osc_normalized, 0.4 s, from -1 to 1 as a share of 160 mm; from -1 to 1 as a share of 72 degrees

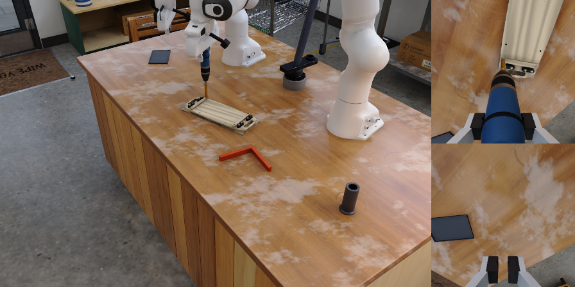R 401 -400 219, 0 0 -100, 65 76 0, 10. L 399 -102 213, -1 1 -100, 87 50 0, 36. Camera 1173 1180 917, -43 -67 -60, -84 55 -2

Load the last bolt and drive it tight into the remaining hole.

[0.000, 0.000, 0.000, 0.000, 0.000, 0.000, 0.75, 0.000, 0.000, -0.025, 0.000, 0.000, 0.000, 1.00]
